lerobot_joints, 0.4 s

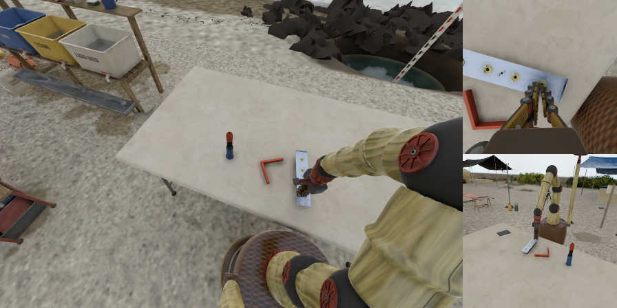R joints 13 -6 39 122 -3 22 61, 376 -87 71, 3 -2 -100, -95 -31 -2, 6. Torso joints 151. Base. Camera 43 202 869, 52 8 -85, 16 -99 0
{"j1.pos": 13.4, "j2.pos": -5.6, "j3.pos": 38.9, "j4.pos": 122.3, "j5.pos": -2.6, "j6.pos": 22.3, "j7.pos": 60.8, "grip.pos": 4, "t1.pos": 151.5, "forward.pos": 0.0, "left.pos": 0.0, "turn_left.pos": 0.0}

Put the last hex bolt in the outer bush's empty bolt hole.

{"j1.pos": 8.9, "j2.pos": -8.9, "j3.pos": 42.2, "j4.pos": 122.7, "j5.pos": -18.7, "j6.pos": 20.1, "j7.pos": 80.3, "grip.pos": 0, "t1.pos": 151.5, "forward.pos": 0.0, "left.pos": 0.0, "turn_left.pos": 0.0}
